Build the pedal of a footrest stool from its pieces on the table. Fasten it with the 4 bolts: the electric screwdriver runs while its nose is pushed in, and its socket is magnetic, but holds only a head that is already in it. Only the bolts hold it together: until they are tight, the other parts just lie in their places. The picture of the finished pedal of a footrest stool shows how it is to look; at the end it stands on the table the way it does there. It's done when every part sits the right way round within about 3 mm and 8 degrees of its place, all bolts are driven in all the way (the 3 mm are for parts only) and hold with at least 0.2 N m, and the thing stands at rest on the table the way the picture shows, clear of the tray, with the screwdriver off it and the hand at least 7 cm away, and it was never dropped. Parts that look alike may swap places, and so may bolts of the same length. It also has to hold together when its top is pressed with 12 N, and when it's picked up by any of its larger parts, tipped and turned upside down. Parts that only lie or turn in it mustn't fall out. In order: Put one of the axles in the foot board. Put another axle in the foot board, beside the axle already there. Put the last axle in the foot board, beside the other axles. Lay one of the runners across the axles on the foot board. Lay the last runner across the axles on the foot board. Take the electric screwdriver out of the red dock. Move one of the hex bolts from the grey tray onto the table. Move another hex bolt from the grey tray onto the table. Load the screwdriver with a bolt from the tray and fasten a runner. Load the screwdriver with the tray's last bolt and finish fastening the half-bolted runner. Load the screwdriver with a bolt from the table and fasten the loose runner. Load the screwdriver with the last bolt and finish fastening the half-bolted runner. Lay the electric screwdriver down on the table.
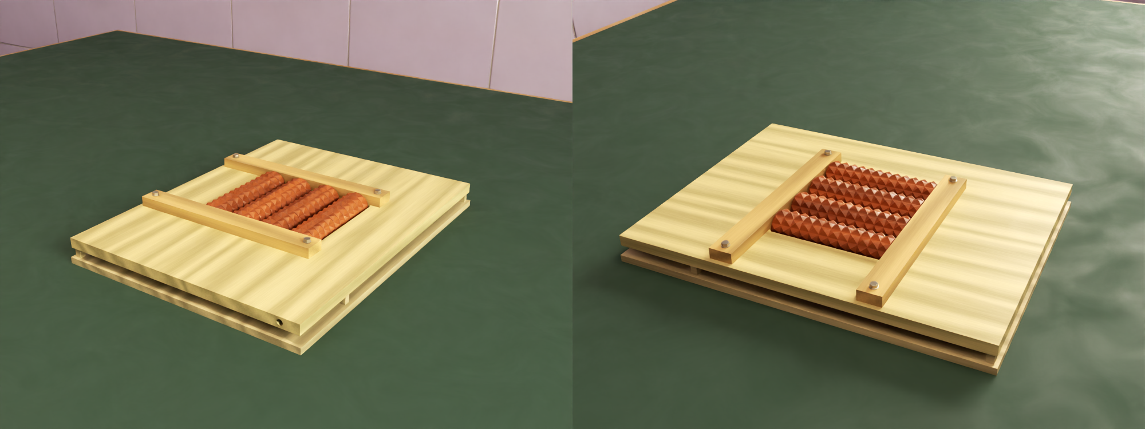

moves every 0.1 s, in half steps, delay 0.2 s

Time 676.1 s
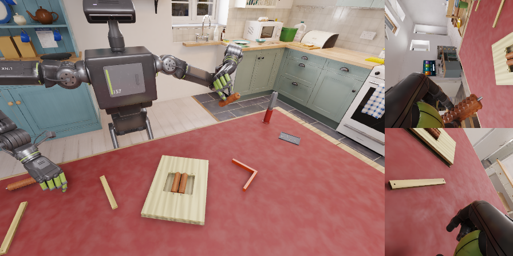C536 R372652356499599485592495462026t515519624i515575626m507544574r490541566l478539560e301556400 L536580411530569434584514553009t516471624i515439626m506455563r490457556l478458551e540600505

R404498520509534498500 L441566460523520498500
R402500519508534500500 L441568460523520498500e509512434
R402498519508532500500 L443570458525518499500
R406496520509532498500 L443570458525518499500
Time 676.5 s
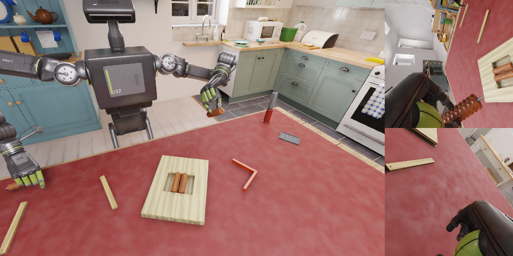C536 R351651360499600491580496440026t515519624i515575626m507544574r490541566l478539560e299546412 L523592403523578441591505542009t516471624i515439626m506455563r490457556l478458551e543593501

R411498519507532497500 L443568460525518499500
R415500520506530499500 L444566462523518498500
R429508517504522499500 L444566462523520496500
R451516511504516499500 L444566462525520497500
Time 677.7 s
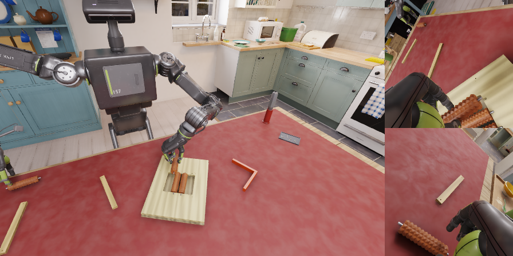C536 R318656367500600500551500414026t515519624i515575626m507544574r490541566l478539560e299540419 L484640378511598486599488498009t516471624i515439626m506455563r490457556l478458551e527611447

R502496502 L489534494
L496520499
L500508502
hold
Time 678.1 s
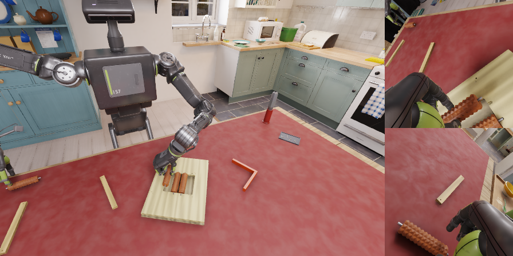C536 R318656367500600500551501414026t515519624i515575626m507544574r490541566l478539560e299540419 L478650374512599494599488490009t515471624i515439626m506455563r490457556l478458551e519613440

hold
hold
hold
hold
hold
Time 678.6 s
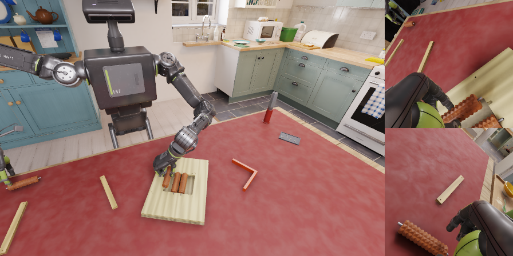C536 R318656367500600500551500414026t515519624i515575626m507544574r490541566l478539560e299540419 L478652374512599494599488490009t515471624i515439626m506455563r490457556l478458551e519614440

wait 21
Lt502488497
hold
Lt501487497
hold
hold
hold
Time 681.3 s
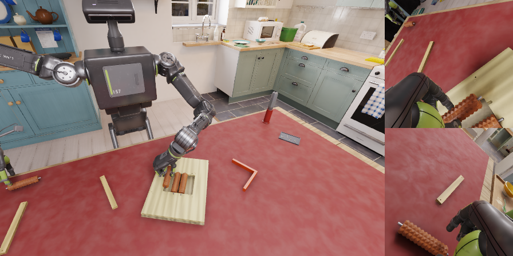C536 R318656367500600500551500414026t515519624i515575626m507544574r490541566l478539560e299540419 L478652374512599494599488490009t516471624i515439626m506455563r490457556l478458551e519614440

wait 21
L502500500
L502506500498502502500
L504510503
L504512503498502500500
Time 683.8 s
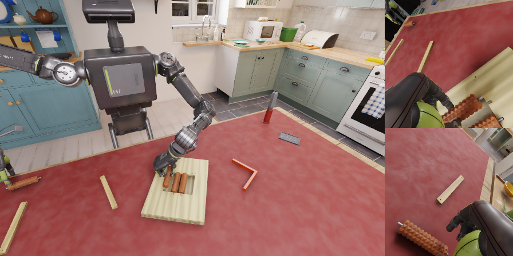C536 R318656367500600500551500414026t515519624i515575626m507544574r490541566l478539560e299540419 L478652374512599494599488490009t516471624i515439626m506455563r490457556l478458551e519614440

L504510503496502499500
L502506502
L502504502498502502500
L502508502494500501500
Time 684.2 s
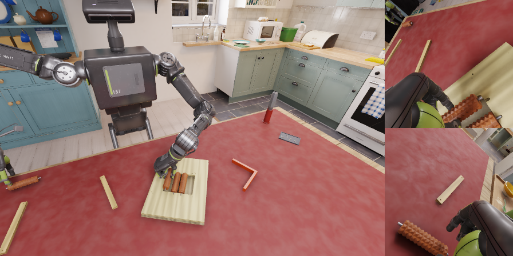C536 R318656367500600500551500414026t515519624i515575626m507544574r490541566l478539560e299540419 L478655374511599491599488489009t516471624i515439626m506455563r490457556l478458551e519615441

L502512502492500500500
L501510504491500502500
L501508504491500502500
L501506506
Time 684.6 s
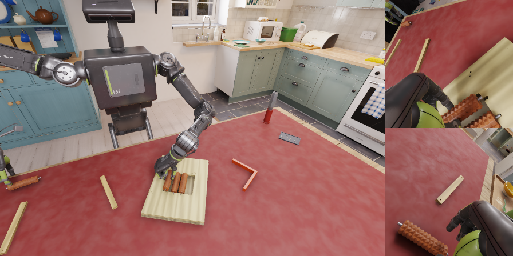C536 R318656367500600500551500414026t515519624i515575626m507544574r490541566l478539560e299540419 L478657374511599488599488489009t516471624i515439626m506455563r490457556l478458551e519616443

L501504506
L501502506502500498500
L501502504504500499500
L502500502506500499500t500487496
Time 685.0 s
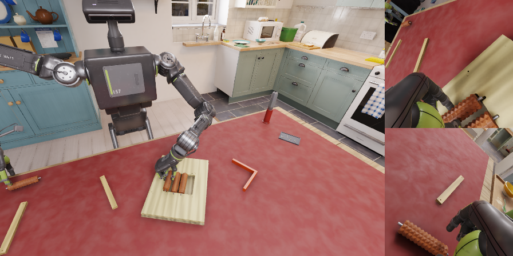C536 R318656367500600500551500414026t515519624i515575626m507544574r490541566l478539560e299540419 L478659374510598484599488489009t516471624i515439626m506455563r490457556l478458551e520618445

L500502500508500500500
L500502498506500499500
L500502500504500499500
L502500500502500500500
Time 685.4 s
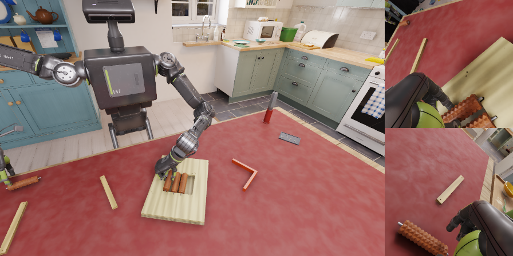C536 R318656367500600500551500414026t515519624i515575626m507544574r490541566l478539560e299540419 L478660375511599489599488488009t515471624i515439626m506455563r490457556l478458551e519617444

L502500500
hold
hold
hold
hold
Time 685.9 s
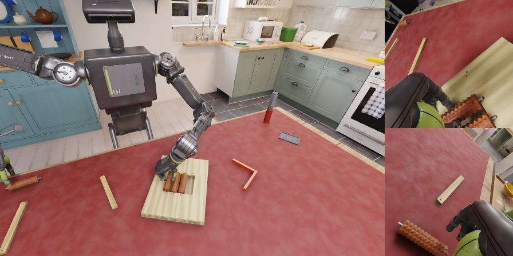C536 R318656367500600500551500414026t515519624i515575626m507544574r490541566l478539560e299540419 L478660375511599491599488488009t515471624i515439626m506455563r490457556l478458551e518617443

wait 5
L502502500502500500500
L502504500
L502498502500500500500
Lt501487497
hold
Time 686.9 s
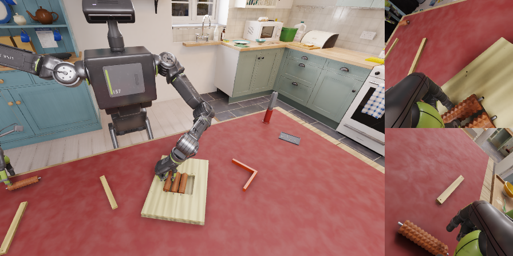C536 R318656367500600500551500414026t515519624i515575626m507544574r490541566l478539560e299540419 L478661375511599492599488488009t515471624i516439626m506455563r490457556l478458551e518617442

hold
hold
hold
Lt501488497i501510497
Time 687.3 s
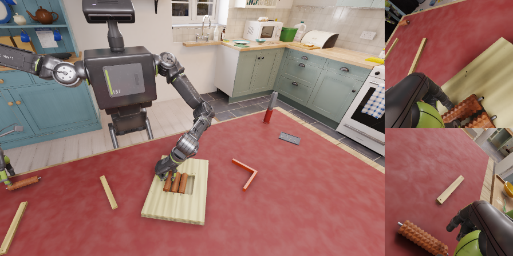C536 R318656367500600500551500414026t515519624i515575626m507544574r490541566l478539560e299540419 L479661375511599491599488488009t515471624i515439626m506455563r490457556l478458551e518617443

Lt501495499i501505499
Lt500501500i500499500
Lt500503500i500497500
Lt500504500i500496500
Lt500505500i500492500m500500502r500501502l500501501
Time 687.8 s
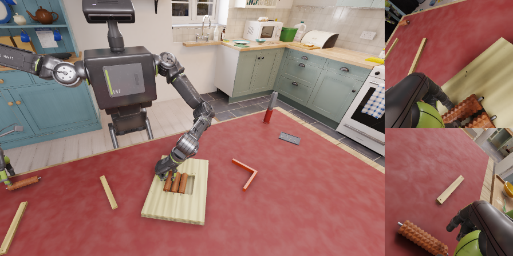C536 R318656367500600500551500414026t515519624i515575626m507544574r490541566l478539560e299540419 L479660375511599491599488488012t515473625i515438626m506455563r490457556l478458551e518617443

Lt500503500i500492500m500501506r500502506l500501503
L500500500i499493499m500501504r500501505l500501504
Lt500503500i499494499m500501508r500501503l501503504
L502498502r500502504l501502504
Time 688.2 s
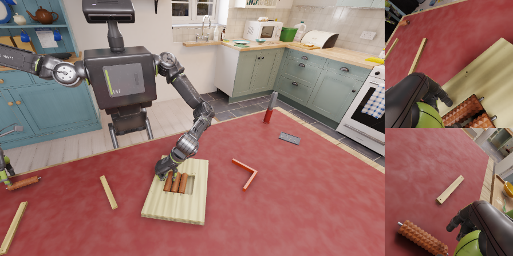C536 R318656367500600500551500414026t515519624i515575626m507544574r490541566l478539560e299540419 L478660375511599491599488488018t515476624i516431626m507456567r490459560l478459553e518617443

L502492502m500500505
L502486502i500502500
L502478500t499499500i500504501r500500502l500500502
L505472497t500498500m500500501
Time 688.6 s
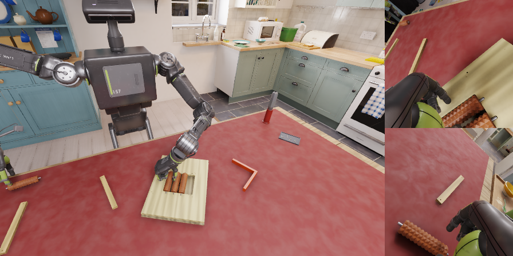C536 R318656367500600500551500414026t515519624i515575626m507544574r490541566l478539560e299540419 L478660375511599491599488488023t515478624i515426625m507456573r490461564l479461558e518617443

L508470489r500499501
L509468484
L512466482
L511472484
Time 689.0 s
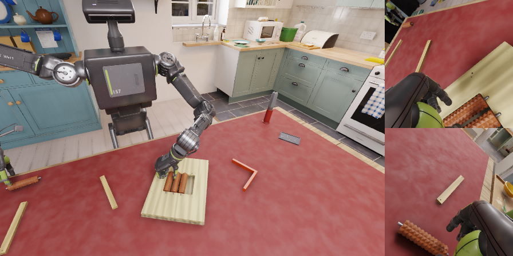C536 R318656367500600500551500414026t515519624i515575626m507544574r490541566l478539560e299540419 L479654373511599491599488488019t515477624i515429626m507456574r490460566l479461559e519615441

L508482489
L505492495
hold
L502498502
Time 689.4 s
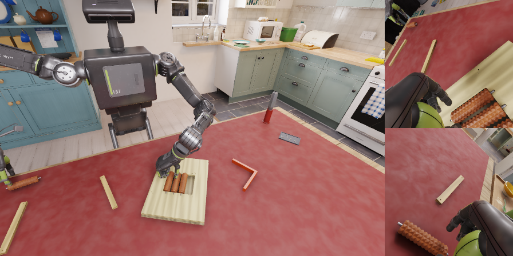C536 R318656367500600500551501414026t515519624i515575626m507544574r490541566l478539560e299540419 L481649370511599491599488488019t515477624i515429626m507456574r490460566l479461559e519612437

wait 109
Lt500504501i500495501
Lt500514502i500484502
Lt500526501i500474500
Lt500529498i500475497
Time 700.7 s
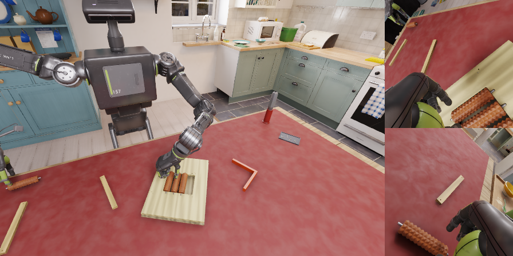C536 R318656367500600500551500414026t515519624i515575626m507544574r490541566l478539560e299540419 L481649369511599491599488488020t515477625i515428626m507456574r490460566l479461559e519611437

Lt500522496i500481496
Lt500511497
hold
hold
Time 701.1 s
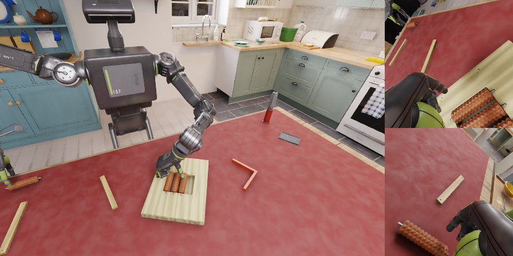C536 R318656367500600500551500414026t515519624i515575626m507544574r490541566l478539560e299540419 L481649369511599491599488488065t515508624i515399625m507456574r490460566l479461559e519611437

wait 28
R504500503
R513508509
R520518514
R522524514
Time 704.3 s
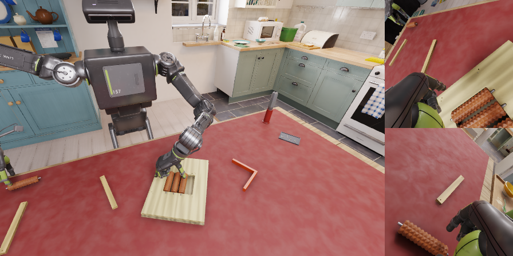C536 R318656367499600500551500414026t515519624i515575626m507544574r490541566l478539560e299540419 L481649369511599491599488488072t515512623i515394624m507456574r490460566l479461559e519611437

R520526512
R515524509
R507520505
R502512502
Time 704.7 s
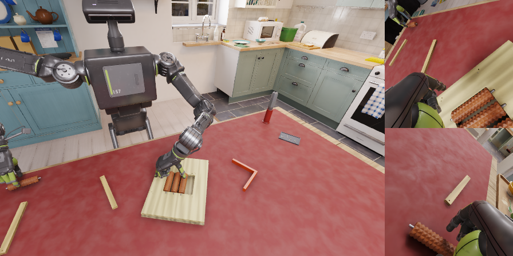C536 R322661370500600500551500414026t515519624i515575626m507544574r490541566l478539560e295548424 L481649369511599491599488488072t515512623i515394624m507456574r490460566l479461559e519611437

R502506502
hold
hold
Rt500502500i500497500
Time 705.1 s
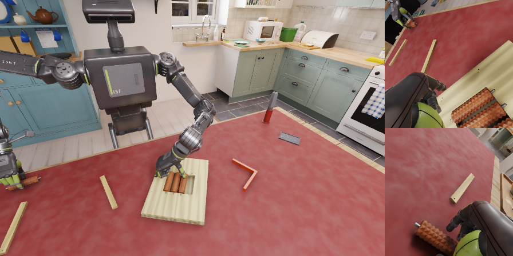C536 R323665370500600500551501414026t515519624i515575626m507544574r490541566l478539560e294552425 L481649369511599491599488488072t515512623i515394624m507456574r490460566l479461559e519611437

Rt500506500i500493500
hold
Rt500505500i500493500
Rt500504500i500493500
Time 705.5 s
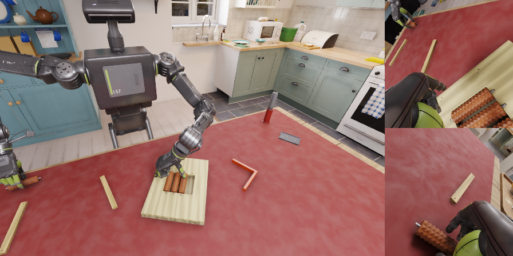C536 R323665370500600500551500414020t515522625i515571626m507544574r490541566l478539560e294552425 L481649369511599491599488488072t515512623i515394624m507456574r490460566l479461559e519611437

Rt500504500i500493500
Rt500505500i500498499
Rt500502500i501496499
Rt500506498i501491497m500500499r500500499l500500499
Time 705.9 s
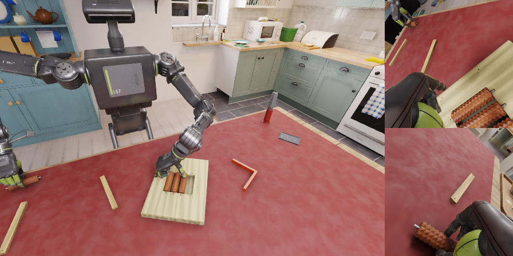C536 R323665370500600500551500414013t515526625i515564626m507544574r490541566l478539560e294552425 L481649369511599491599488488072t515512623i515394624m507456574r490460566l479461559e519611437

Rt501510497i502486496m500500497r500500497l501500497
Rt501513496i502486496
R502494502m500500497r500500497l501501497
R502488502m500500497r500500497l501500497
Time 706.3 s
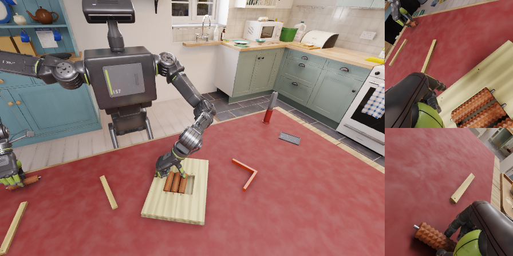C536 R323665370500600500551501414011t515527624i515562625m507544572r490541564l479539558e294552425 L481649369511599491599488488072t515512623i515394624m507456574r490460566l479461559e519611437

R502478500m500500497l500500498
R502466500m500500497r500500497l500500498
R504460501m500500497l500500498
R504460501m500500497r500501497l500501498
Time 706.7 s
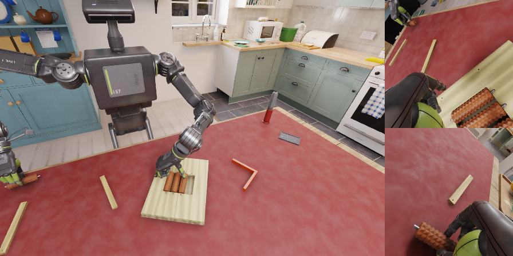C536 R323663370500600500551501414011t515528624i515562625m507544569r490541561l479539555e295550425 L481649369511599491599488488072t515512623i515394624m507456574r490460566l479461559e519611437

R502466502m500500497l500501498
R502476502m500500497r500501498
R502486502r500501498l500501499
Rm500501498
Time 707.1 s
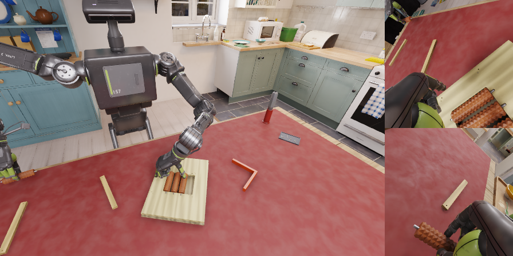C536 R323654370499600500551501414011t515528624i515562625m507544565r490541558l479540552e298541425 L482649369511599491599488488072t515512623i515394624m507456574r490460566l479461559e519611437

Rr499501499l500501499
hold
hold
hold
Rr500501500
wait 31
Rt502512497
hold
hold
